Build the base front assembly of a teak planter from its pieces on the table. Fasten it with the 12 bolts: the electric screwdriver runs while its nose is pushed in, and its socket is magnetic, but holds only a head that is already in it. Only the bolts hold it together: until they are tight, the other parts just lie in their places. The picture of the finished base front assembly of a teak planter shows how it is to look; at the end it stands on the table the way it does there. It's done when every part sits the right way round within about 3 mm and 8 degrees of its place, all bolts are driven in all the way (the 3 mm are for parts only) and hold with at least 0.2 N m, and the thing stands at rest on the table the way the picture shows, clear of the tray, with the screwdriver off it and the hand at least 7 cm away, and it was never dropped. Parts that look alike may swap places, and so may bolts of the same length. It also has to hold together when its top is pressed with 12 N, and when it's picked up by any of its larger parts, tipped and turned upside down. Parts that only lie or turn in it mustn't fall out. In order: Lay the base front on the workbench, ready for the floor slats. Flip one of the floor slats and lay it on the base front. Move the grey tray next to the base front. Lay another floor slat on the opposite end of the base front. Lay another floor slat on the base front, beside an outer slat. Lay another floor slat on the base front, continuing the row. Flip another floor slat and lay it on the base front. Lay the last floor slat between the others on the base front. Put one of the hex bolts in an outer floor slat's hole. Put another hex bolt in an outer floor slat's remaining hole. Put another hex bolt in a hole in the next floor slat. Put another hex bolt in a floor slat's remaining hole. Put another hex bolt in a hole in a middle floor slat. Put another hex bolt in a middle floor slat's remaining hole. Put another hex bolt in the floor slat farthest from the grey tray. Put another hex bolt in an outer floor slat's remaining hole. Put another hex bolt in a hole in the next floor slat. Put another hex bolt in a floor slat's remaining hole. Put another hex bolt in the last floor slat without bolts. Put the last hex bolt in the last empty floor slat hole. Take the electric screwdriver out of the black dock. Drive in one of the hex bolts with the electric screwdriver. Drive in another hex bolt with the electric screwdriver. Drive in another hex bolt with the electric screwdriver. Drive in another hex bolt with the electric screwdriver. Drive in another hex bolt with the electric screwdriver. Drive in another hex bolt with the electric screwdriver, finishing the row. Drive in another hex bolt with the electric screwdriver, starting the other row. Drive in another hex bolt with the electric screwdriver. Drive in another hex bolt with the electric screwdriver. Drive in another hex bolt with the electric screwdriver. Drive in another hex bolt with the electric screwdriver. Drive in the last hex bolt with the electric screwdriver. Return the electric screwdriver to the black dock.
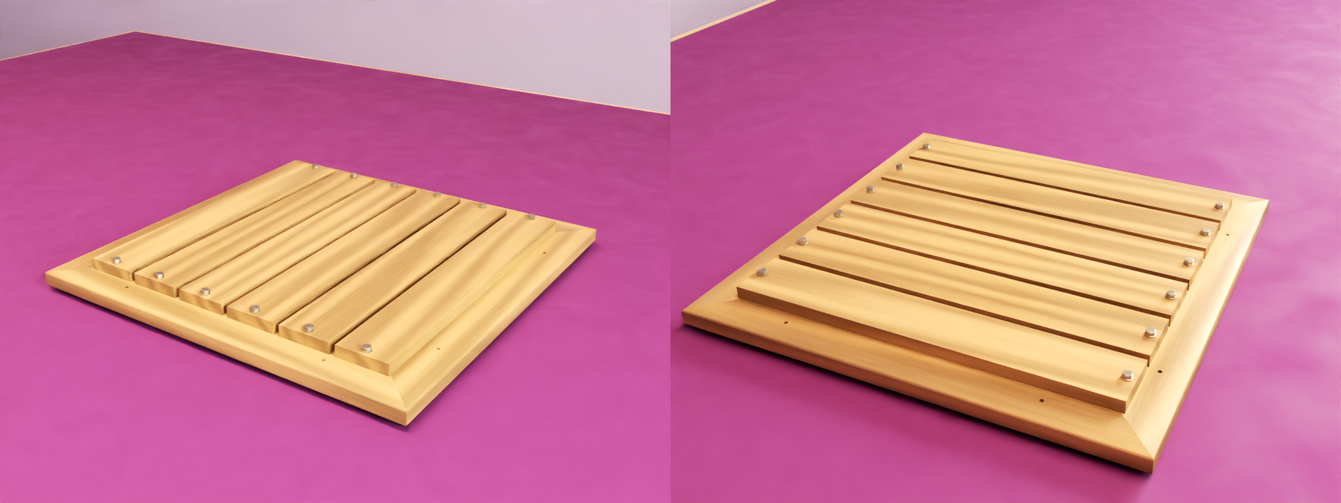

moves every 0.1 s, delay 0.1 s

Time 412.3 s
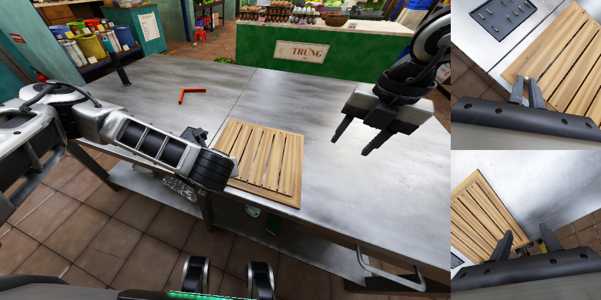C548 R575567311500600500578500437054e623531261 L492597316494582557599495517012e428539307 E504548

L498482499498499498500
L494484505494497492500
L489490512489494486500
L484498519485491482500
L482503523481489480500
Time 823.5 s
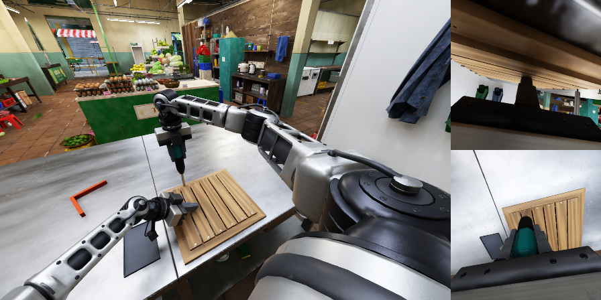C533 R456586367500600501587500550032e523542341 L473623341561560552436500577000e430571244 E453533

hold
R500506500
hold
R500507500
hold
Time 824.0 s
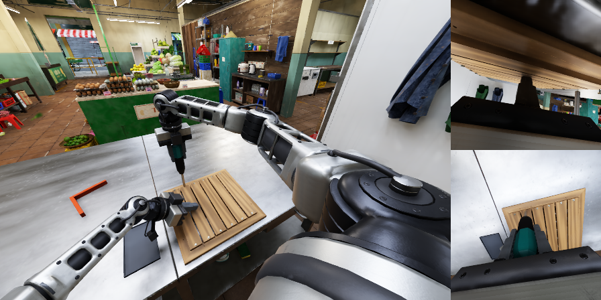C533 R456587367500600501587500550032e523542341 L473623341561560552436500577000e430571244 E453533

hold
hold
hold
R500507500
hold
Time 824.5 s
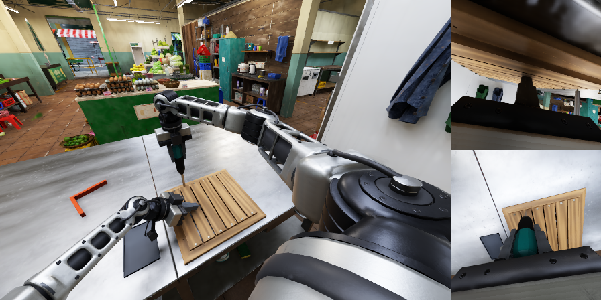C533 R456587367500600501587500550032e523542341 L473623341561560552436500577000e429571244 E453533

hold
hold
R500507500
hold
hold
